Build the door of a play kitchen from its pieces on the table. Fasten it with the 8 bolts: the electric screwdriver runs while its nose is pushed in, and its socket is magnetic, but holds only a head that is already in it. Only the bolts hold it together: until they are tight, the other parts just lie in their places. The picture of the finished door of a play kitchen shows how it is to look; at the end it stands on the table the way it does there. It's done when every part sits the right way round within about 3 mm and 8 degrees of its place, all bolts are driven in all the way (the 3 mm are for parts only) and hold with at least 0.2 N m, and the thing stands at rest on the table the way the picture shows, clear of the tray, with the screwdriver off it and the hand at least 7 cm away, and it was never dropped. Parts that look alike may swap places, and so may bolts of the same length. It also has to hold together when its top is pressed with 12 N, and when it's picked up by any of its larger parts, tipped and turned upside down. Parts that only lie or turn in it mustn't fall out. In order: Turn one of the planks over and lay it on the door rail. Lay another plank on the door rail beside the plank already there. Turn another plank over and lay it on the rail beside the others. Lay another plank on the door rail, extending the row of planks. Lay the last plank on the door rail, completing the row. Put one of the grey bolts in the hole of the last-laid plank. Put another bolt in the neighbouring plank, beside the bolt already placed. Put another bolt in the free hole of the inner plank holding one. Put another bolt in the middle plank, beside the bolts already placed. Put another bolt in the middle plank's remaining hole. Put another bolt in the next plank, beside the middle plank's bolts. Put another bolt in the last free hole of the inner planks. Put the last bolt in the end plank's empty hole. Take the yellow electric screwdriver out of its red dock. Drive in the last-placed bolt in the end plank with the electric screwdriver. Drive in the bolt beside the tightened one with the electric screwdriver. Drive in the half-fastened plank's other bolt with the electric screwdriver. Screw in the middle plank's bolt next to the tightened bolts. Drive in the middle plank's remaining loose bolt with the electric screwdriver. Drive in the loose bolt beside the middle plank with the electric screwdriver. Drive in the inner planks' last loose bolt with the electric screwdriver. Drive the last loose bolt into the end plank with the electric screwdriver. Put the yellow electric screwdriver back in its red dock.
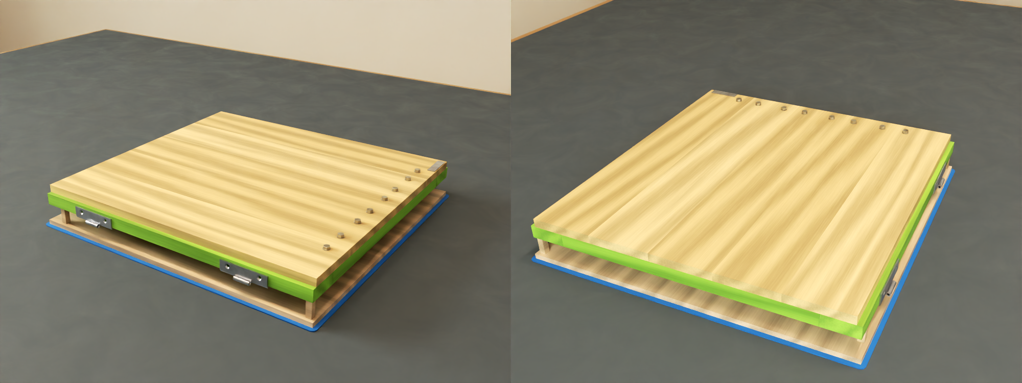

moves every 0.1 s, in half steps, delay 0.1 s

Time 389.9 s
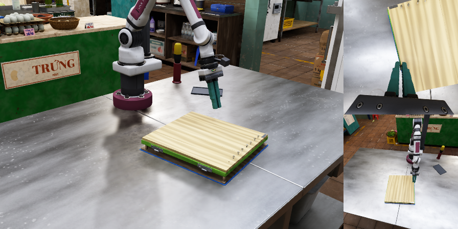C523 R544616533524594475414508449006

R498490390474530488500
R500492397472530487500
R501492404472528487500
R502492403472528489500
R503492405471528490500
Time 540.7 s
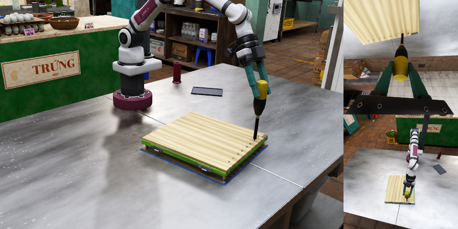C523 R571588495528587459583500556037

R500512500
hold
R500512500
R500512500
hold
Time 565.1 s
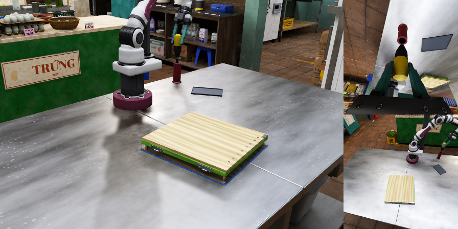C523 R510589676479587455590499456037

R500534500
R500530500
R501526502
R501518502
hold
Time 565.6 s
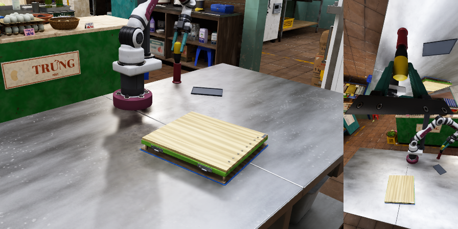C523 R510598676479587455590499456037

R499504503503500501500
hold
hold
R499506503503500501523
hold
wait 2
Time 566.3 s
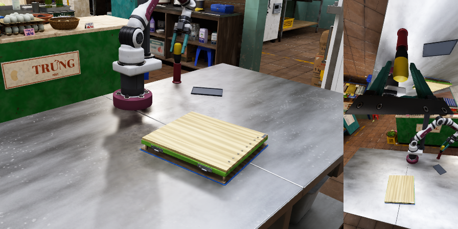C523 R510599677478587455590500456060

R502498499
R504488505
R506478511
R509466518
R510458522
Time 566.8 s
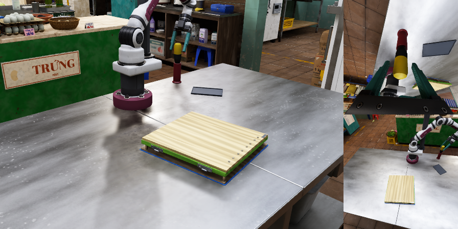C523 R511595679478587456590500456060

R511454524
R510458522
R508468516
R506480511500500500500
R502490506
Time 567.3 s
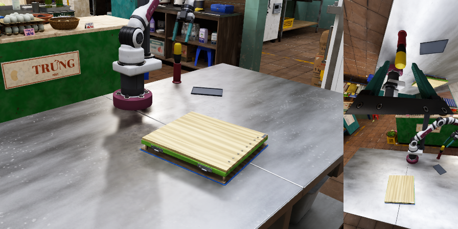C523 R513585683478587456590500456060

hold
R500500500
hold
hold
hold
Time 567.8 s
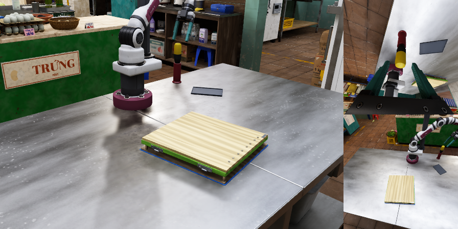C523 R514585684478587456590500456060

hold
hold
hold
hold
hold
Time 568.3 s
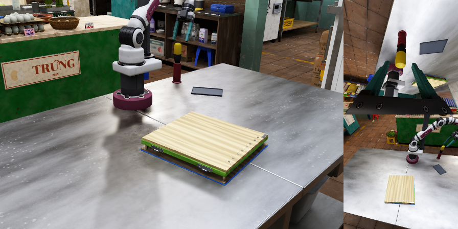C523 R514585684478587456590500456060

done
